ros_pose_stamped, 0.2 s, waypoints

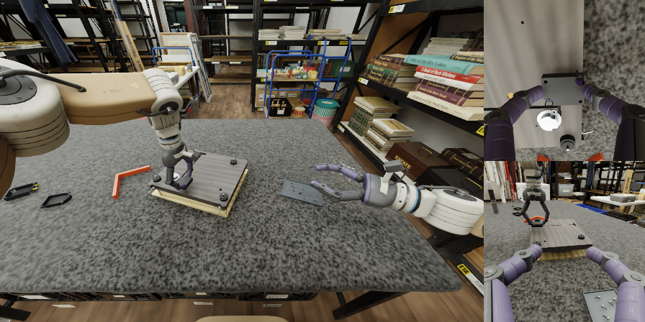R 421 -203 960, 50 86 -10, 86 -51 0, 52, tips 0 -35 146, 0 34 146. L 510 198 855, 0 0 -100, -95 33 1, 43, tips 0 29 145, 0 -30 146. Base. Head 0 39. Camera 121 -2 1254, 78 0 -63, 0 -100 0
right_pose: {position: {x: 0.4210, y: -0.2027, z: 0.9601}, orientation: {x: -0.644, y: -0.368, z: -0.581, w: 0.334}}
right_gripper: {position: 0.0519}
right_thumb: {thumb_x: 0.0000, thumb_y: -0.0347, thumb_z: 0.1458}
right_index: {index_x: 0.0000, index_y: 0.0339, index_z: 0.1464}
left_pose: {position: {x: 0.5097, y: 0.1981, z: 0.8554}, orientation: {x: 0.580, y: -0.814, z: -0.003, w: 0.000}}
left_gripper: {position: 0.0431}
left_thumb: {thumb_x: 0.0000, thumb_y: 0.0295, thumb_z: 0.1455}
left_index: {index_x: 0.0000, index_y: -0.0302, index_z: 0.1464}
base: {forward: 0.0000, left: 0.0000, turn_left: 0.000}
head: {pan: -0.002, tilt: 0.678}

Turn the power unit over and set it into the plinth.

right_pose: {position: {x: 0.4209, y: -0.2027, z: 0.9601}, orientation: {x: -0.644, y: -0.368, z: -0.581, w: 0.333}}
right_gripper: {position: 0.0521}
right_index: {index_x: 0.0000, index_y: 0.0341, index_z: 0.1464}
left_pose: {position: {x: 0.5100, y: 0.1980, z: 0.8504}, orientation: {x: 0.580, y: -0.814, z: -0.003, w: 0.000}}
left_gripper: {position: 0.0282}
left_thumb: {thumb_x: 0.0000, thumb_y: 0.0089, thumb_z: 0.1387}
left_index: {index_x: 0.0000, index_y: -0.0008, index_z: 0.1364}
